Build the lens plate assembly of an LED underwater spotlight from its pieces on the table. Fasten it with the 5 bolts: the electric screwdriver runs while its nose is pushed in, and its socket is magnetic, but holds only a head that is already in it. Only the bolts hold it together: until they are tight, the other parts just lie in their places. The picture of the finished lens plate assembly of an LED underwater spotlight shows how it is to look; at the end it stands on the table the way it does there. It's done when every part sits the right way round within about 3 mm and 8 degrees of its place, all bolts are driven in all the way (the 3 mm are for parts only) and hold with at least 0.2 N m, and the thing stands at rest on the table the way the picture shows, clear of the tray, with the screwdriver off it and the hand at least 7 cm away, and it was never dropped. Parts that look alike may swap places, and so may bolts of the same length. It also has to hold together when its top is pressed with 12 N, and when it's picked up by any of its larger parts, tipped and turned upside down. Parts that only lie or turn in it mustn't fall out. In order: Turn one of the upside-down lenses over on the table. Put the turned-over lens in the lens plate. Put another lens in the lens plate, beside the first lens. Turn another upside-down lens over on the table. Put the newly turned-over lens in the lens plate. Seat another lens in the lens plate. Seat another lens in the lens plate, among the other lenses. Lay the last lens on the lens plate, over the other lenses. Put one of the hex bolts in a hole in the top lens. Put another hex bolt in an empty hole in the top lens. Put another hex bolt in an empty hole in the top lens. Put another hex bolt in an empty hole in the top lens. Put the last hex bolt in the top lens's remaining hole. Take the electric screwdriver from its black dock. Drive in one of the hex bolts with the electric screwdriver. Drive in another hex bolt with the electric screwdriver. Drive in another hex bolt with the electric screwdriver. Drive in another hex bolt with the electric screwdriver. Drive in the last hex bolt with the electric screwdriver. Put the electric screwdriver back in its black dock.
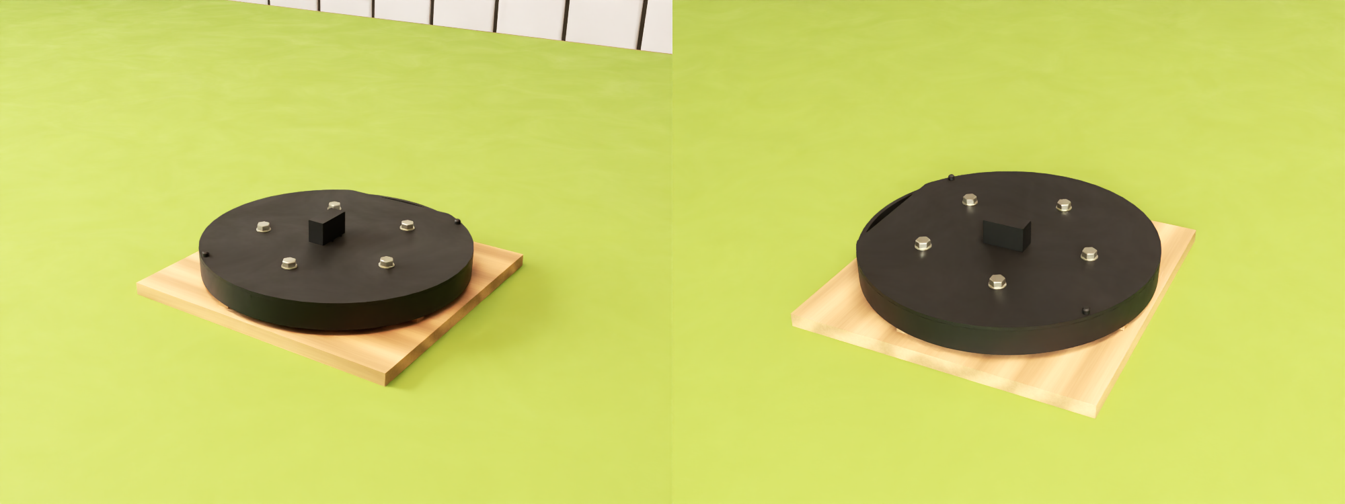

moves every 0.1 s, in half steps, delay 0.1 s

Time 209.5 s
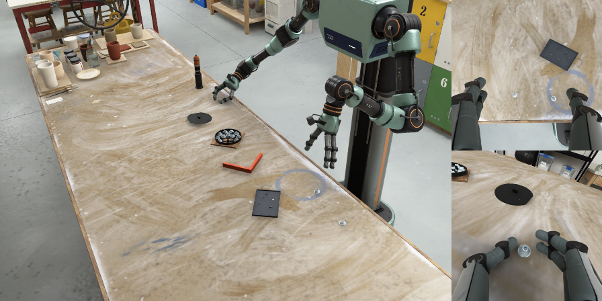C535 R472770766436548440425474560029t500476645i512522647m488523646e565690776 L565712543473593475467516593126t500575645i512426647m488426647e646700574

R500480500512492489500t500505500i500495500
R499480497513484485500t500505500i500495500m500495500
R496482499518474483500t500504500i500496500m500495500
R496484499521466482500t500506498i500495499m500496499
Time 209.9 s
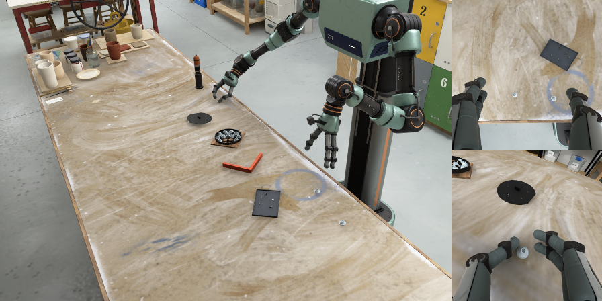C535 R472768766443558441419475554021t500480645i512518647m488519646e566686781 L565712543473593475467516593126t500575645i512426647m488426647e646700574

R498488499525460483500t500513495i500490496m500490497
R498488499527456484500t500516493i500487495m500488495
R501490498527454484500t500496502i500503501m500501501
R501490498528454486500i500507503m500506503
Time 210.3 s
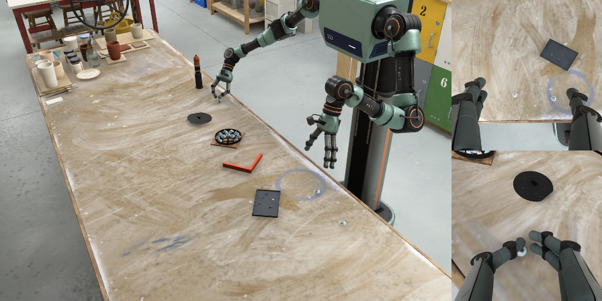C535 R472766766467573440406479526000t500492641i512509644m488510644e556683778 L565712543473593475467516593126t500575645i512426647m488426647e646700574

R501490496528454491500
R501490498532454494500
R501492496531454496500
R499492496532454498500
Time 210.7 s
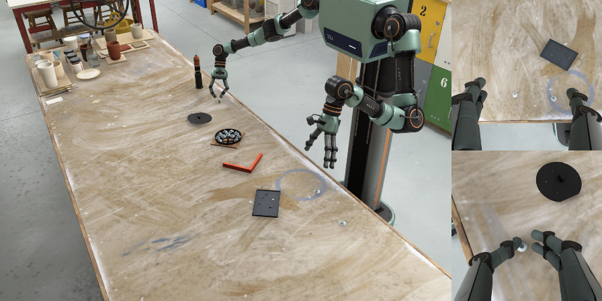C535 R472764766491586449402484491015t500483645i512515646m488515647e546681771 L564712543473593475467516593126t500575645i512426647m488426647e646700574

R501494496532452500500
R503496497531448502500
R505498497530444504500
R507502498530442506500
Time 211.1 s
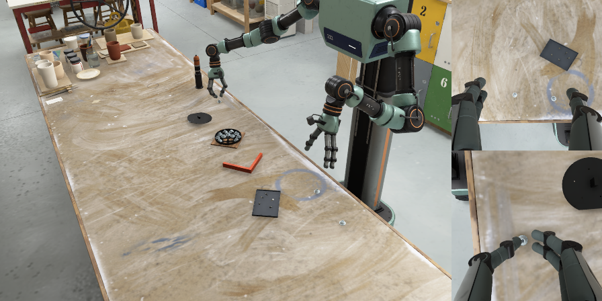C535 R472764766506595469411491455016t500483645i512516646m488516647e542682767 L565712543473593474467516593126t500575645i512426647m488426647e646700574

R508504501529440508500
R509506499527440509500
R508502501521448511500
R508502501518454510500
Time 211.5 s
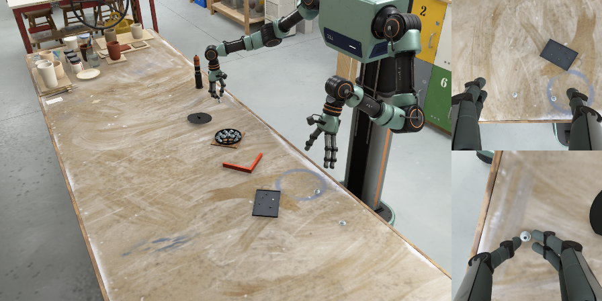C535 R473765766509599493439500421016t500483645i512516646m488516647e545685765 L565712543473593475467516593126t500575645i512426647m488426647e646700574

R506502500514468509500
R505502497508480507500
R504500499503490503500
hold
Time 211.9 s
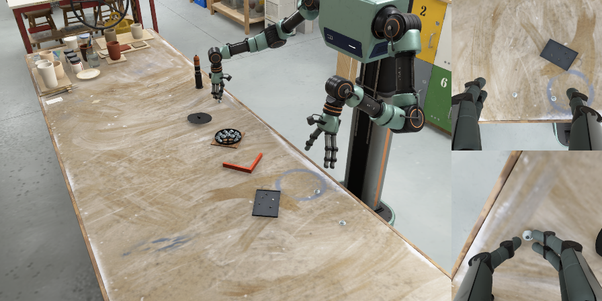C535 R474766766503600505460505409016t500483645i512516646m488516647e549688767 L565712543473593475467516593126t500575645i512426647m488426647e646700574

hold
R503498499500500500500
hold
hold
R502498501
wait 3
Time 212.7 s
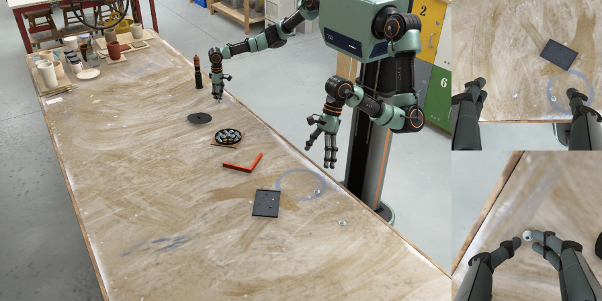C535 R474766766502600505462506408016t500483645i512516646m488516647e550688767 L565712543473593475467516593126t500575645i512426647m488426647e646700574

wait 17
R503504499
R504510499
R504516499
R502518501
R502516501
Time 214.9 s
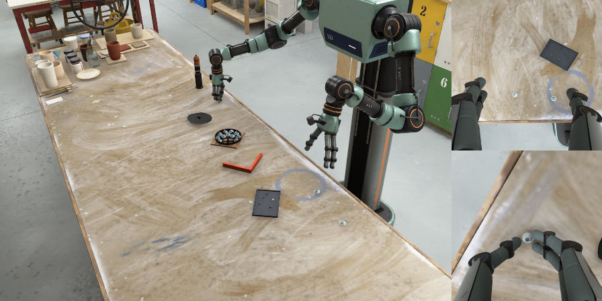C535 R474768766502600505462506408016t500483645i512516646m488516647e550689766 L565712543473593475467516593126t500575645i512426647m488426647e646700574

R501512498
R503506499
R503502499
hold
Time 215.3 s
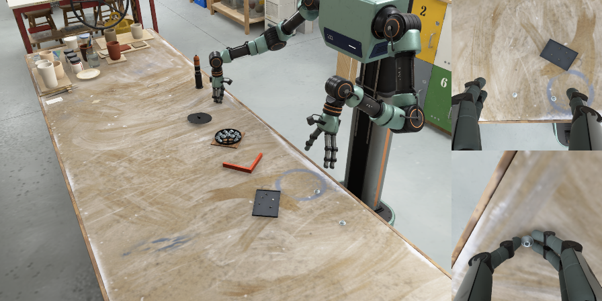C535 R474771766502600505462505408016t500483645i512516646m488516647e549689764 L565712543473593475467516593126t500575645i512426647m488426647e646700574

hold
hold
hold
hold
hold
hold
hold
hold
hold
Rm500501500
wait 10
R502500501
hold
R502500501
hold
hold
hold
hold
hold
hold
hold
hold
Rm500500501
Ri500501501
hold
Ri500501500
hold
Rm500501500
hold
Ri500499500
hold
R502500501
hold
hold
Rm500502500
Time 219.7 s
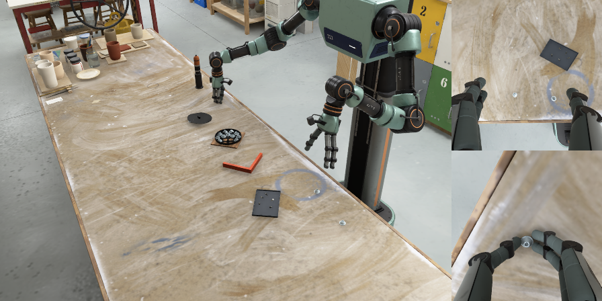C535 R474772766502600505462505408016t500483645i512516647m488516646e549690764 L565712543473593475467516593126t500575645i512426647m488426647e646700574

hold
hold
hold
hold
hold
Rm500500501
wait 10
Rt500505500i500495500m500495500
hold
Rt500505500i500495500m500494500
Rt500505500i500495500m500494500
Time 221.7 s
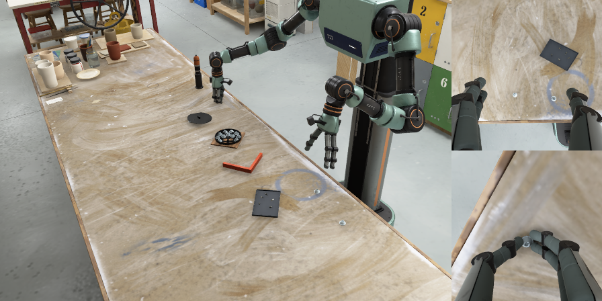C535 R474772766502600505462505408009t500486646i512512647m488514647e549690764 L565712543473593475467516593126t500575645i512426647m488426647e646700574

Rt500500499i500495500m500499500
Rt500500499i500495500m500500499
Rt500503499i500499500m500496499
Rt500505499i500500499m500495499
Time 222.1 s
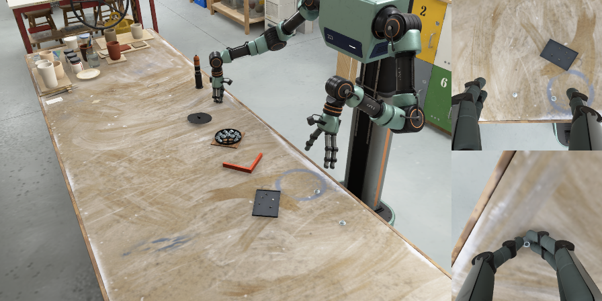C535 R474772766502600505462505408006t500486645i512507647m488513647e549690764 L565712543473593475467516593126t500575645i512426647m488426647e646700574

hold
hold
Rt500503499
hold
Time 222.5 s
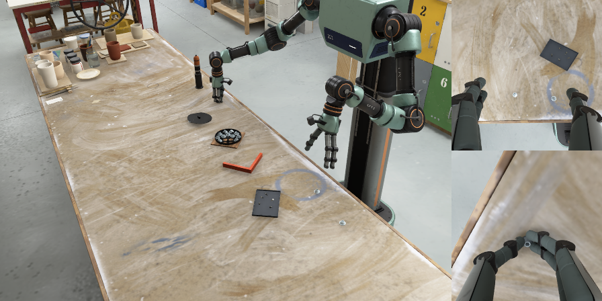C535 R474771766502600505462505408004t500488645i512507646m488512647e549689764 L565712543473593475467516593126t500575645i512426647m488426647e646700574

hold
hold
hold
hold
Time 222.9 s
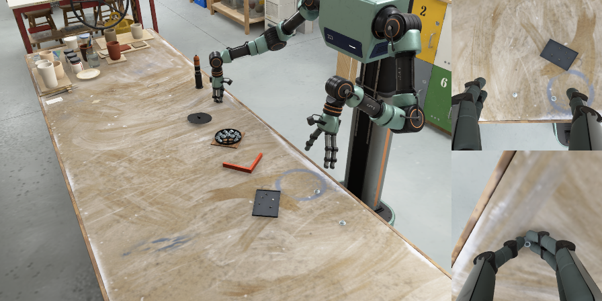C535 R474771766502600505462505408004t500488645i512507646m488512647e549689764 L565712543473593475467516593126t500575645i512426647m488426647e646700574

hold
hold
hold
hold
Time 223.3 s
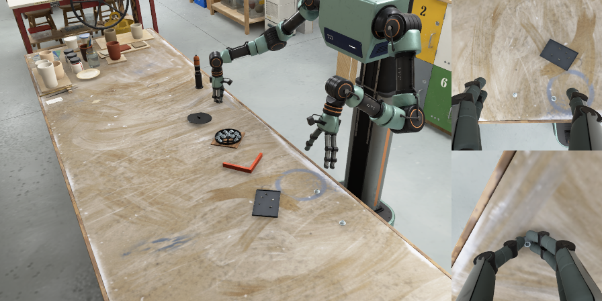C535 R474771766502600505462505408004t500488645i512507646m488512647e549690764 L565712543473593475467516593126t500575645i512426647m488426647e646700574

R502500501
R502494501
R502490501
R504480501
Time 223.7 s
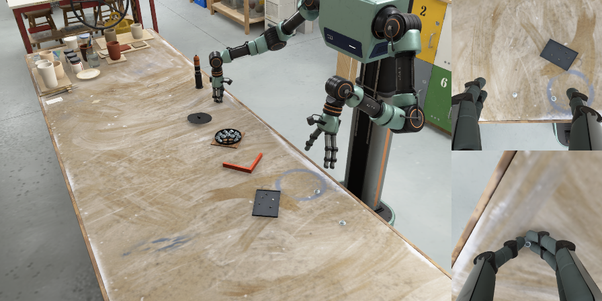C535 R474771766502600505462505408003t500489645i512507646m488512647e549689764 L565712543473593475467516593126t500575645i512426647m488426647e646700574

R504470501498500499500
R503458497497500497500
R504448489494500494500
R506450470492500491500
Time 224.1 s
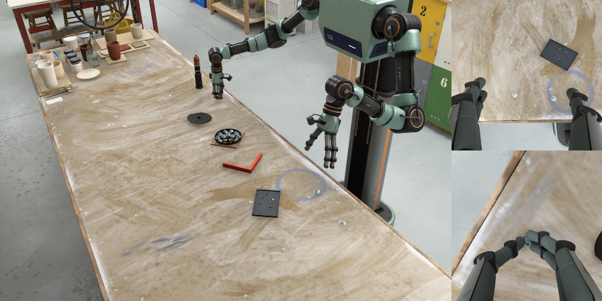C535 R474765766504600504462505408003t500489645i512507646m488512647e549688767 L565712543473593475467516593126t500575645i512426647m488426647e646700574

R508456452491500491500
R511468428489500490500
R515480412489500490500
R517492405491500491500
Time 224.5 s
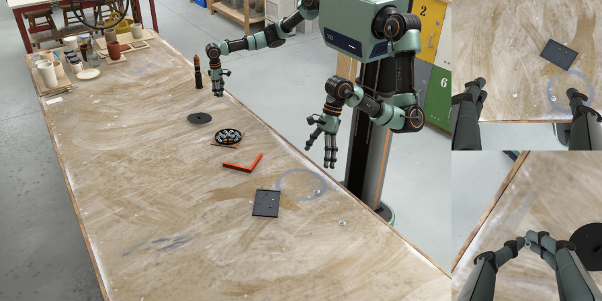C535 R476757754510599497462501408003t500489645i512507646m488512647e548687767 L565712543473593475467516593126t500575645i512426647m488426647e646700574

R521498399491500491500
R520500403491500491500
R518500403491500491500
R517498398491500491500
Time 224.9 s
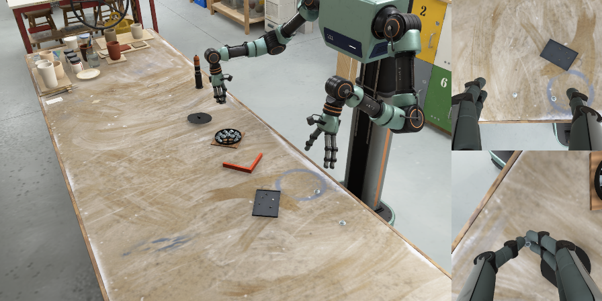C535 R480757734517598490462497408003t500489645i512507646m488512647e547692758 L565712543473593475467516593126t500575645i512426647m488426647e646700574

R519498399491500491500m500496498
R517500398490500492500
R516500400490500492500
R518500403491500491500
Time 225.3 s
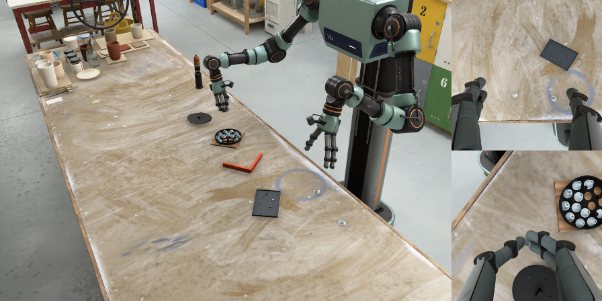C535 R483757713523596484462494408003t500489645i512507646m488512647e546697745 L565712543473593475467516593126t500575645i512426647m488426647e646700574

R518498403491500491500
R518498403490500492500
R518498401490500492500
R520498410492500493500
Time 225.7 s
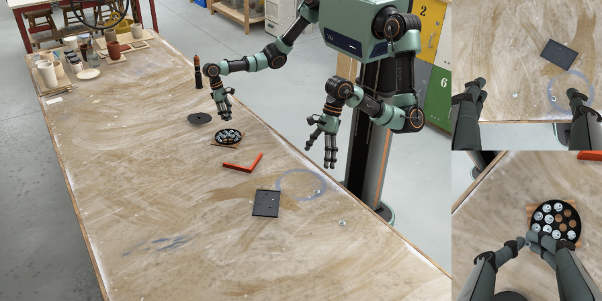C535 R486757692529593477461490408003t500489645i512507646m488512647e545699732 L565712543473593475467516593126t500575645i512426647m488426647e646700574

R520498420494500494500
R515498442496500494500
R511498461495500496500
R506498481
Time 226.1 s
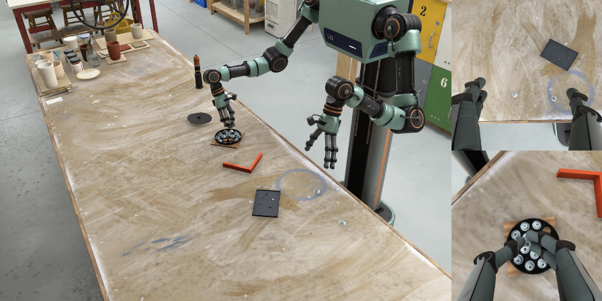C535 R490757676534590474461488409003t500489645i512507646m488512647e545699721 L565712543473593475467516593126t500575645i512426647m488426647e646700574

hold
hold
hold
hold
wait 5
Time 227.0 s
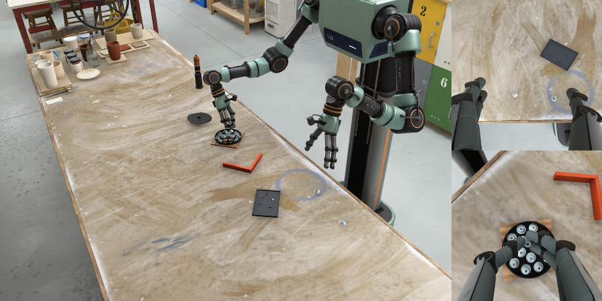C535 R490757675534590473461487409003t500489645i512507646m488512647e545699719 L565712543473593475467516593126t500575645i512426647m488426647e646700574

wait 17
B502503500
B509511500
B517522499
B520526499
B516521499
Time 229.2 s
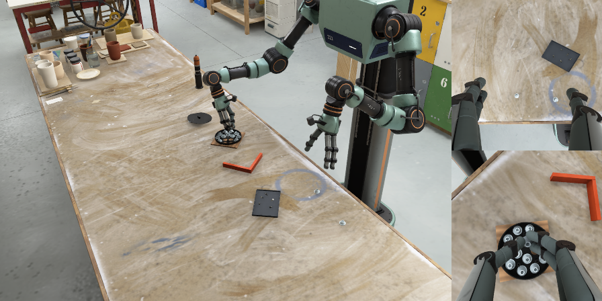C535 R489757671534590472461486409003t500489645i512507646m488512647e544698714 L564711539473593474467516593126t500575645i512426647m488426647e645700569

B508510500
hold
hold
hold
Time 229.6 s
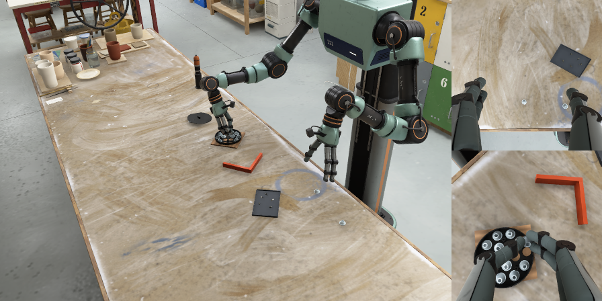C535 R488757661534590473461488409003t500489645i512507646m488512647e543699707 L562713529473593475467515593126t500575645i512426647m488426647e644700561

hold
hold
hold
hold
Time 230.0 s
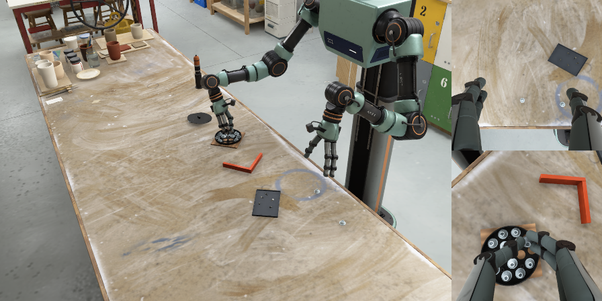C535 R488757663534590472460487409003t500489645i512507646m488512647e542698708 L562712531473593475467516593126t500575645i512426647m488426647e643700562

hold
hold
hold
hold
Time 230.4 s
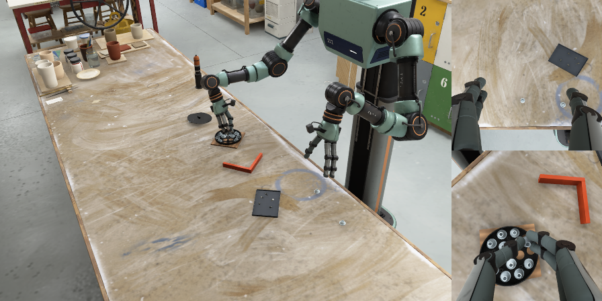C535 R488757663534590472460487409003t500489645i512507646m488512647e543699708 L562712531473593475467516593126t500575645i512426647m488426647e644700562

hold
hold
hold
R502502501
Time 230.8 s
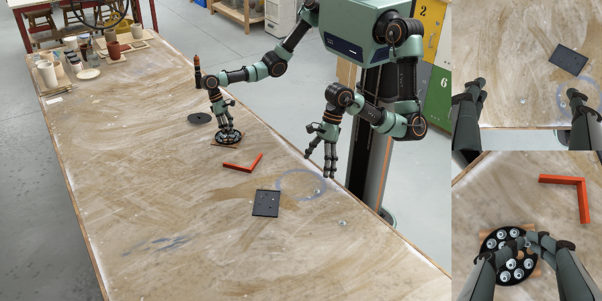C535 R488757663534590473460487409003t500489645i512507646m488512647e543698708 L562712531473593475467516593126t500575645i512426647m488426647e644700562

R502508501
R502514501
R499516502
R499518502
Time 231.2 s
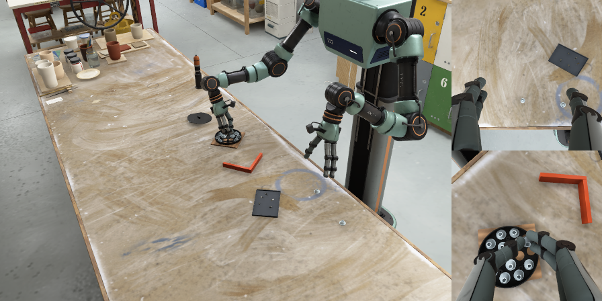C535 R488759663534590473460487409003t500489645i512507646m488512647e542698707 L562712531473593475467516593126t500575645i512426647m488426647e644700562

R499516502
R502512501
R502506501
hold
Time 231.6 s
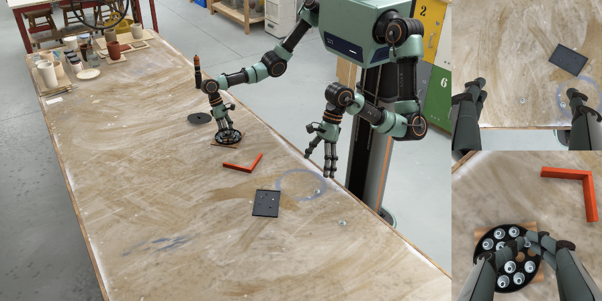C535 R488762663534590473461487409003t500489645i512507646m488512647e542698707 L562712531473593475467516593126t500575645i512426647m488426647e644700562

hold
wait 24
R502500501
R502504501
R502508501
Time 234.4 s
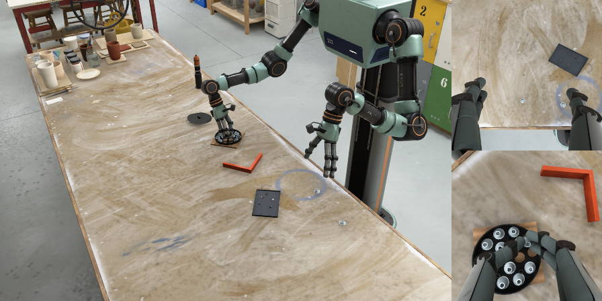C535 R488763663534590473460487409003t500489645i512507646m488512647e542698707 L562712531473593475467516593126t500575645i512426647m488426647e644700562

R502510501
R504512501
R501510503
R501508503
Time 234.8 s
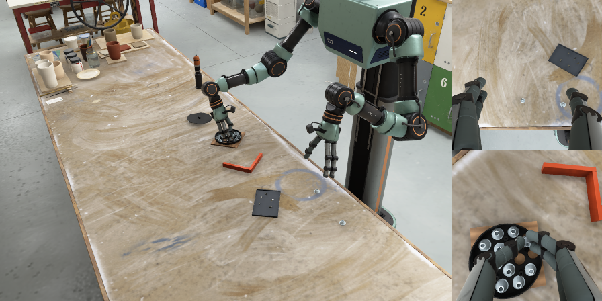C535 R488765663534590473461487409003t500489645i512507646m488512647e542698706 L562712531473593475467516593126t500575645i512426647m488426647e644700562

R501504503
hold
hold
R504498501
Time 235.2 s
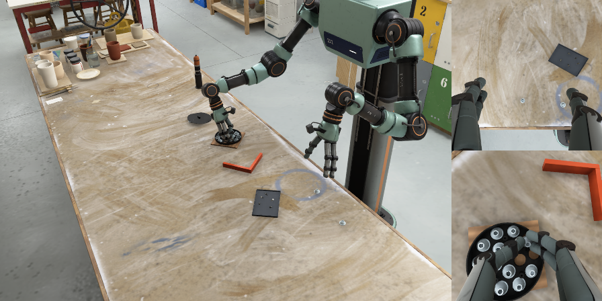C535 R488767663534590473461487409003t500489645i512507646m488512647e541697706 L562712531473593475467516593126t500575645i512426647m488426647e644700562

hold
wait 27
R499500502
hold
R499500502500502500500
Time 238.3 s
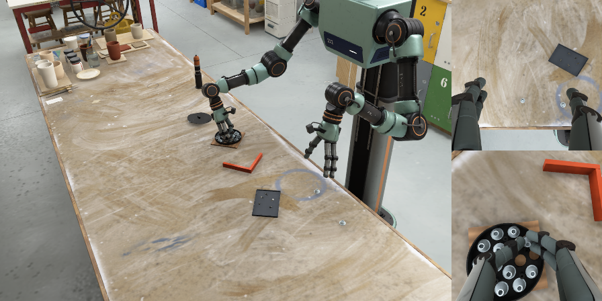C535 R488767663534590473461487409003t500489645i512507646m488512647e541697706 L562712531473593475467516593126t500575645i512426647m488426647e644700562

R501502503
hold
R501500503
R501500503
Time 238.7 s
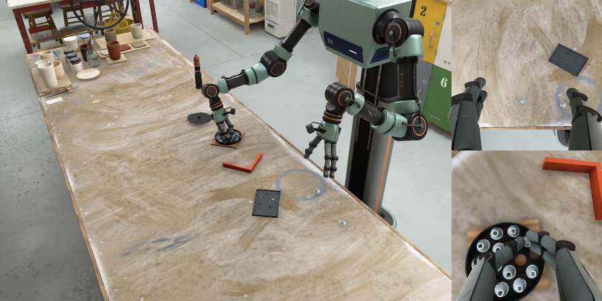C535 R488767663534590472460487409003t500489645i512507646m488512647e541697706 L562712531473593475467516593126t500575645i512426647m488426647e644700562

R502502501
hold
hold
R501500503
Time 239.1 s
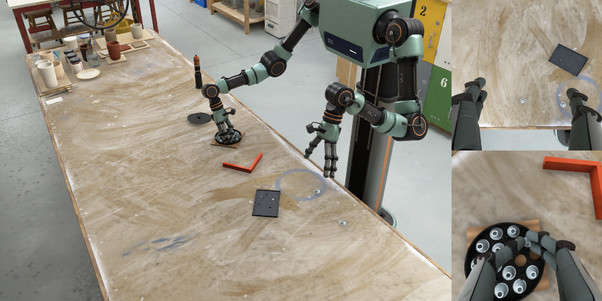C535 R488768663534590472460487409003t500489645i512507646m488512647e541697706 L562712531473593475467516593126t500575645i512426647m488426647e644700562

Ri500501500m500497499
Rt500498500i500504500m500500499
Rt500495500i500507500m500503499
Rt500494501i500508501m500504500
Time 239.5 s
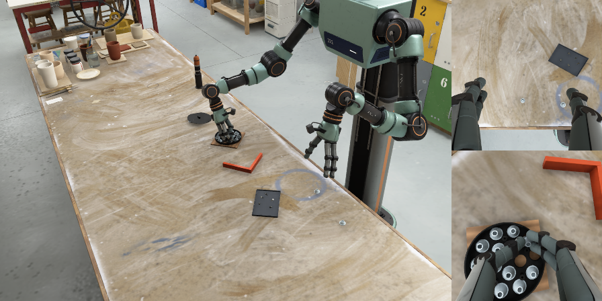C535 R488768663534590472460487409004t500489645i512508646m488512647e541697706 L562712531473593475467516593126t500575645i512426647m488426647e644700562

Rt500495500m500504500
hold
Rt500499500m500501500
hold
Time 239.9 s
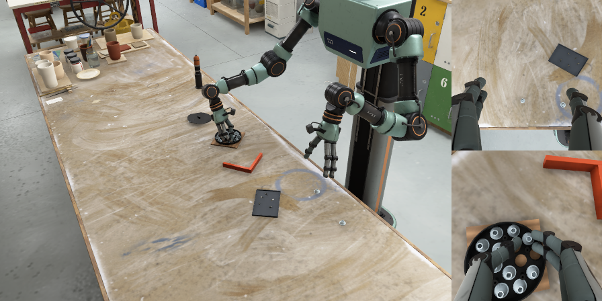C535 R488768664534590472460487409016t500483645i512516647m488516647e541697706 L562712531473593475467516593126t500575645i512426647m488426647e644700562

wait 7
R502496501
R502494501
R501490503
R501486503
R502486501504500508500
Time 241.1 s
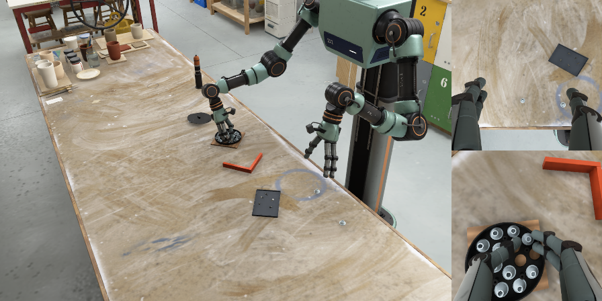C535 R488767663534590472460487409016t500483646i512516647m488516647e541697706 L562712531473593475467516593126t500575645i512426647m488426647e644700562

R503488497510502516500
R508490494513502523500
R508490494518504529500
R508492494519504532500
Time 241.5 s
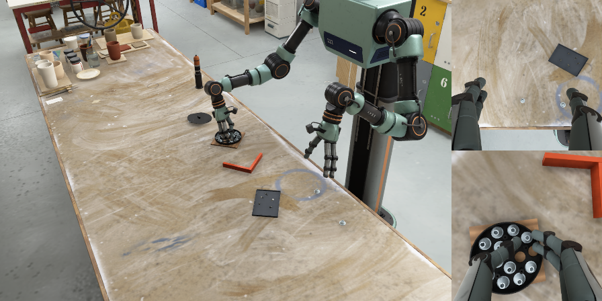C535 R488765663524594477460488409016t500483646i512516647m488516647e547701706 L562712531473593475467516593126t500575645i512426647m488426647e644700562

R507492492518504533500
R506494494516504528500
R505494497511502523500
R502496501506500513500
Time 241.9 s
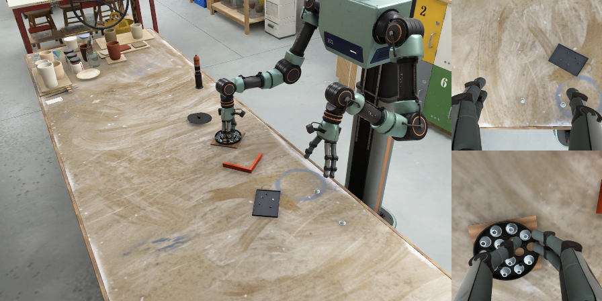C535 R488764662502599489459491409016t500483646i512516647m488516647e559707703 L562712531473593475467516593126t500575645i512426647m488426647e644700562

R502498501
hold
hold
hold
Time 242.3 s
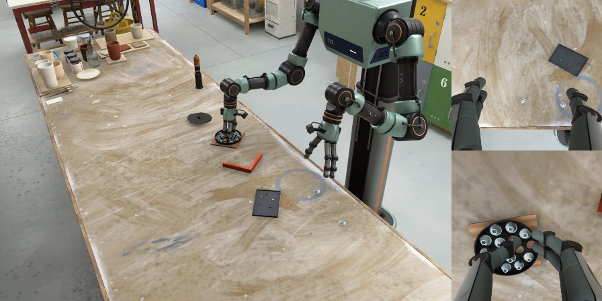C535 R488764662497600492460491409016t500483646i512516647m488516647e562708702 L562712531473593475467516593126t500575645i512426647m488426647e643700562

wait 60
R501496503 L504500501500498500500t500492500i500508500m500508500
R501488503 L510506501503492499500t500488500i500512500m500512500
R500474506499502502500 L518518502506482496500t500489500i500511500m500511500
R497456514501502504500 L530530504511468493500t500491500i500511500m500511500
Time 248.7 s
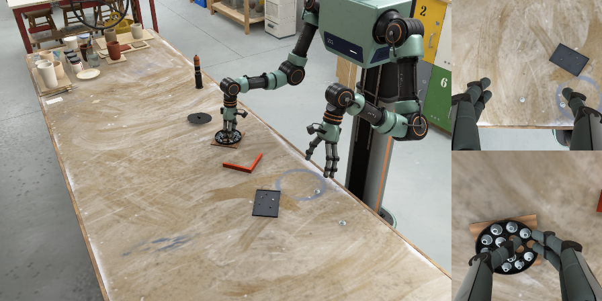C535 R489762662497600492460491409016t500483646i512516647m488516647e562708702 L563713531475593475464515592113t500566646i512436647m488436647e644700562

R496440526502500507500 L540544505515456492500t500493500i500511500m500511500
R492426535501500511500 L552554502520446492500t500494500i500511500m500511500
R490418543499500515500 L558560502521440492500t500494500i500511500m500511500
R487412551501500517500 L561564501523438493500t500494500i500511500m500511500
